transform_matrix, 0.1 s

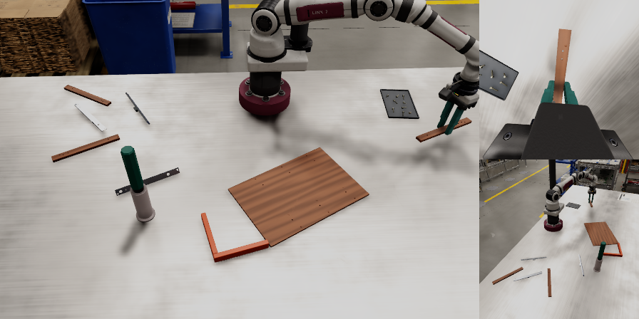R 212 514 805, 0 0 -100, 92 40 0, 19. Camera 1082 -115 1591, -70 2 -72, 3 100 0
matrix: -0.397 0.918 0.000 0.212 0.918 0.397 0.000 0.514 0.000 0.000 -1.000 0.805; gripper: 0.019

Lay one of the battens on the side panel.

matrix: -0.299 0.954 0.003 0.252 0.954 0.299 -0.008 0.491 -0.008 0.000 -1.000 0.823; gripper: 0.000
